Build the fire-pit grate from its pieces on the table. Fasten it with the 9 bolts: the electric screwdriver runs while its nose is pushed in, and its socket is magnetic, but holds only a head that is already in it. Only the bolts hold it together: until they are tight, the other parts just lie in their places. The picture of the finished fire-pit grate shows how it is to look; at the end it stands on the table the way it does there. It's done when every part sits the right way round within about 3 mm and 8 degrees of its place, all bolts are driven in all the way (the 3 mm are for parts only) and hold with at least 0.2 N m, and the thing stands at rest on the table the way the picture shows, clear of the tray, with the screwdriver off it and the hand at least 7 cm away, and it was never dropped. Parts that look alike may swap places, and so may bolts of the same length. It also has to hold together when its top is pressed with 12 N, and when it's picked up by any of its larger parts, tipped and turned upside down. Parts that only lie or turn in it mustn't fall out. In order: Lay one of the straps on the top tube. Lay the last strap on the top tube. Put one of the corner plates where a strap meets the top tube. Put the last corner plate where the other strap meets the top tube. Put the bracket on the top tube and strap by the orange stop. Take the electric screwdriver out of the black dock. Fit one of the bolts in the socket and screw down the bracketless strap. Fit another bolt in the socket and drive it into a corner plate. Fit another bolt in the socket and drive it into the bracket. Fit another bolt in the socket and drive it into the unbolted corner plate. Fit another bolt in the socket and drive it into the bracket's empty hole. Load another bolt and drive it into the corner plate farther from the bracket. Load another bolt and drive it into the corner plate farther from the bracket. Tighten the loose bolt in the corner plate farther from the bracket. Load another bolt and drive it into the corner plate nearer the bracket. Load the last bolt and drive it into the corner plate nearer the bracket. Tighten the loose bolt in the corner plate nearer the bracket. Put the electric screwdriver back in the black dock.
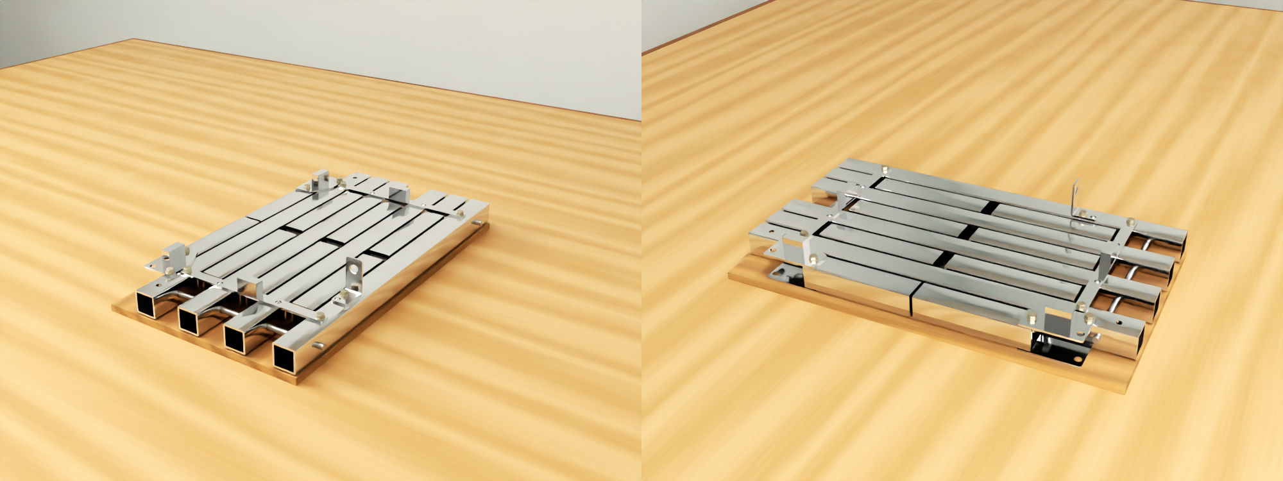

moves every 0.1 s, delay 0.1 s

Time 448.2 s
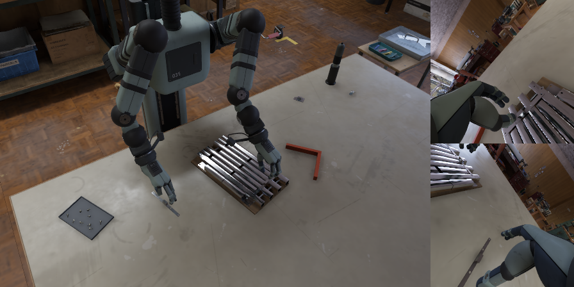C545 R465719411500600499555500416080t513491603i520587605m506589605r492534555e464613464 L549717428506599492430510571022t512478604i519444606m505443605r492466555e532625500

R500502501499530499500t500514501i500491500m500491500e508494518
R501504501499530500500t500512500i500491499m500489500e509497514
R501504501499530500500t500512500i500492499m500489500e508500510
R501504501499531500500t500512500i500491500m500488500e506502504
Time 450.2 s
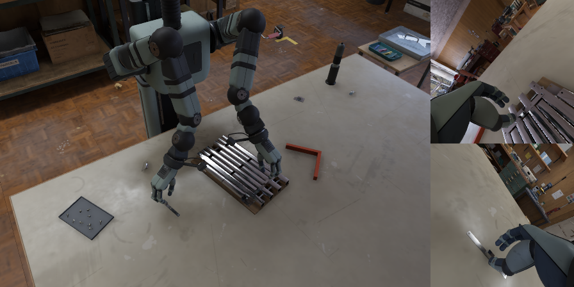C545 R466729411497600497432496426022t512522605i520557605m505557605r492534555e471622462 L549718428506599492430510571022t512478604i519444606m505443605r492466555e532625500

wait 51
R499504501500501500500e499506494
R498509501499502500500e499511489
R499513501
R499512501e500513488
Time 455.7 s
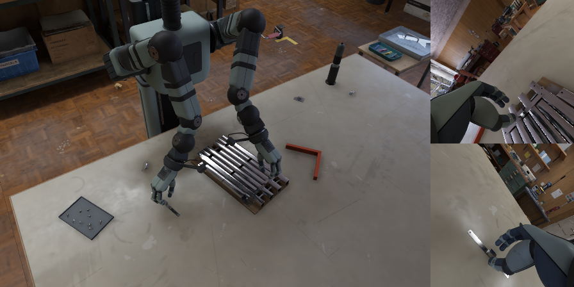C545 R465733411497600496431495428022t513522605i520557605m505557605r492534555e471625459 L549718428506599492430510571022t512478604i519444606m505443605r492466555e532625500

R499510501
R499507500
R500504501
R500501501
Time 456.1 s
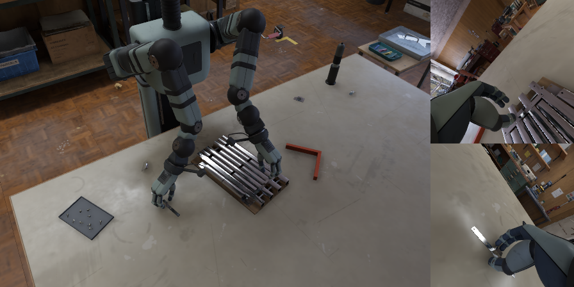C545 R465735411497600496431495428022t512522605i520557605m505557605r492534555e471627457 L549717428506599492430510571022t512478604i519444606m505443605r492466555e532625500

Rt500502500i500499500m500499500
Rt500504500i500496500m500496500
Rt501505499i500498500m500498499
Rt501510497i499496499m500496498r500500498
Rt502516495i499494498m500494497
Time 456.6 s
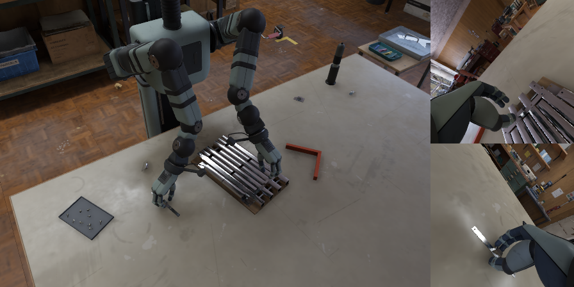C545 R465735411497600496431495428017t512524604i520554605m505554605r492534555e471627457 L549718428506599492430510571022t512478604i519444606m505443605r492466555e532625500

Rm500494498r500500497
Rt501508498
Rr500500498
Ri500496499m500497499r500500498
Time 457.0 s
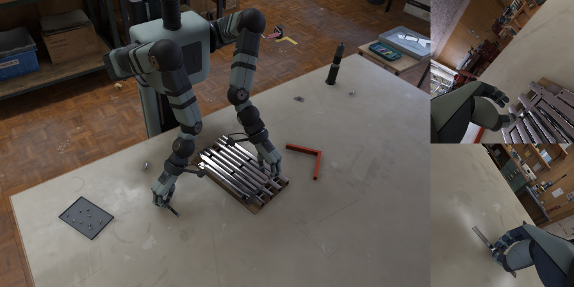C545 R465736411497600497431495428004t513534602i519551604m505551603r492534552e471628457 L549718428506599492430510571022t512478604i519444606m505443605r492466555e532625500

Rt500506498m500496499r500500498
Rr500500498
Rt500507498i499496499r500500498
Rr500500498
Rm500496499r500501498
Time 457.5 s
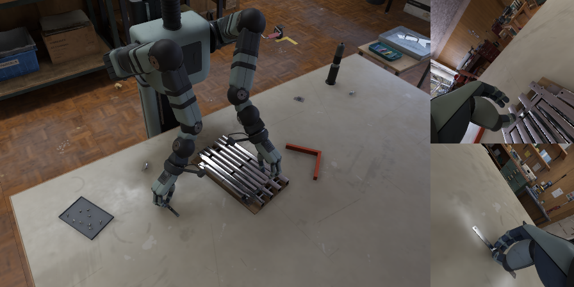C545 R465736411497600496431495428004t513533602i520550604m505550604r492534549e471628457 L549718428506599492430510571022t512478604i519444606m505443605r492466555e532625500

Ri499495499
Rt501508498
Rt501508497m499495498r499501499
R500495501t501509497
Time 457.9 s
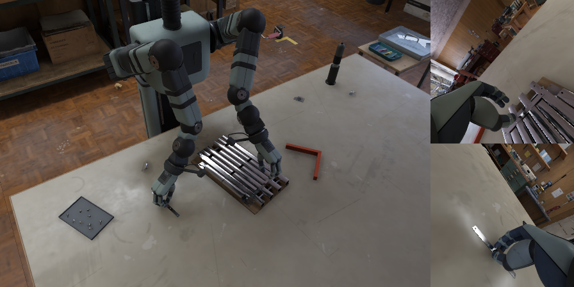C545 R465736411497600496431495428004t513533603i519550605m506550604r492535548e471627457 L549718428506599492430510571022t512478604i519444606m505443605r492466555e532625500

R500490501i500494498m499495498
R500484501
R499480501
R500481501m500495498
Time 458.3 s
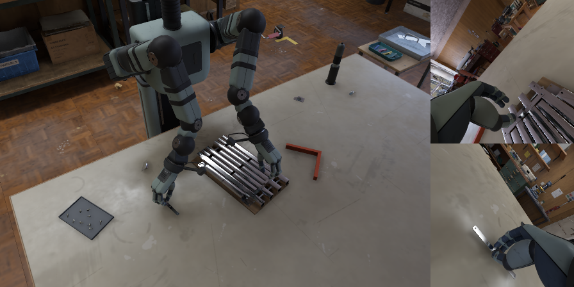C545 R465731411497600496431495428003t513533603i520550605m505549604r491536547e469623459 L549718428506599492430510571022t512478604i519444606m505443605r492466555e532625500

R500485502t500510496
R500491501
hold
hold
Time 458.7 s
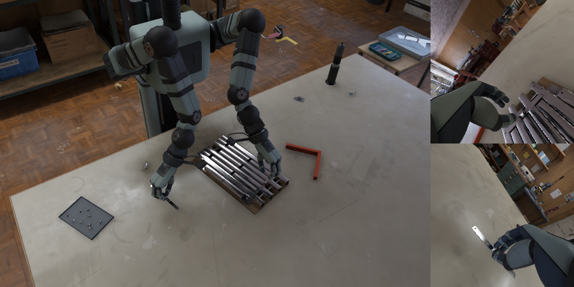C545 R465726411497600496431495428003t513533603i520549605m505549604r491536547e468620460 L549718428506599492430510571022t512478604i519444606m505443605r492466555e532625500

R500499501
hold
hold
hold
hold
Rt501510496
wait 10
Rm500494498
hold
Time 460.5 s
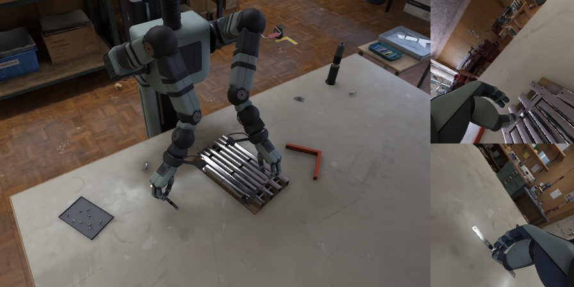C545 R465726411497600496431495428003t513534603i520549605m505549604r491536547e468620460 L549718428506599492430510571022t512478604i519444606m505443605r492466555e532625500

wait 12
Rt501510496
hold
hold
hold
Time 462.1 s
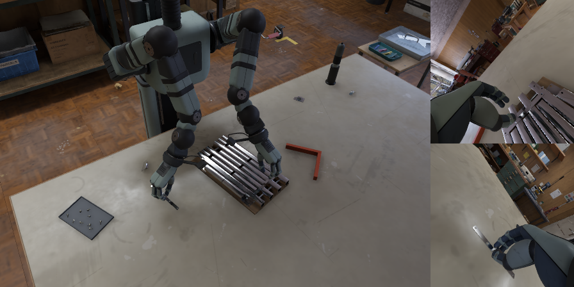C545 R465726411497600496431495428003t514533603i520549605m505549605r491536547e468620460 L549718428506599492430510571022t512478604i519444606m505443605r492466555e532625500

hold
Rm500494497
hold
hold
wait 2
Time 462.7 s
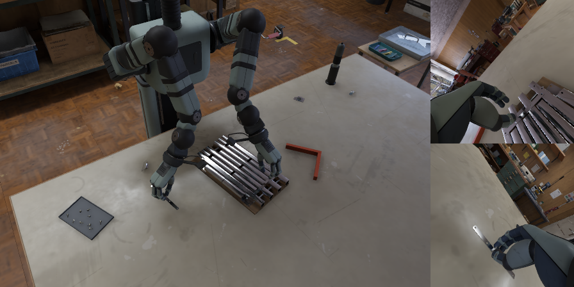C545 R465726411497600496431495428003t514533603i520549605m506549604r491536547e468620460 L549718428506599492430510571022t512478604i519444606m505443605r492466555e532625500

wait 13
Rt501510496
hold
hold
hold
hold
hold
Ri498495498
hold
Ri499495499
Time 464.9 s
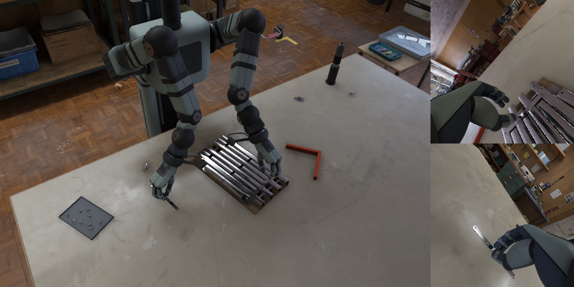C545 R465726411497600496431495428003t514533603i519550605m506549604r491536547e468620460 L549718428506599492430510571022t512478604i519444606m505443605r492466555e532625500

hold
hold
hold
hold
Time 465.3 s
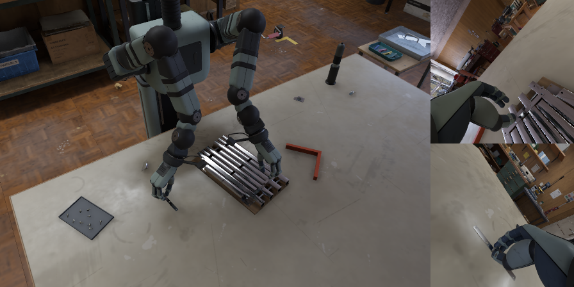C545 R465726411497600496431495428003t514533603i520550605m506549604r491536547e468620460 L549718428506599492430510571022t512478604i519444606m505443605r492466555e532625500

hold
hold
hold
hold
hold
hold
hold
hold
hold
hold
Rt500510496
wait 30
Rt499510497
hold
Rt499510496
Ri499495498
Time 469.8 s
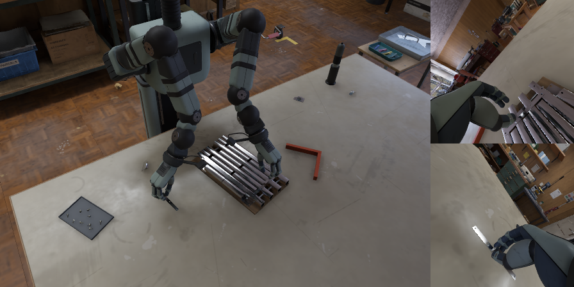C545 R465726411497600496431495428003t514533603i520550605m506549604r491536547e468620460 L549718428506599492430510571022t512478604i519444606m505443605r492466555e532625500

R500498502 L500498501
R502490504500498501500 L501489503
R505481509501495501500 L503479506500501501500
R514481520502489501500 L512478516501502501500
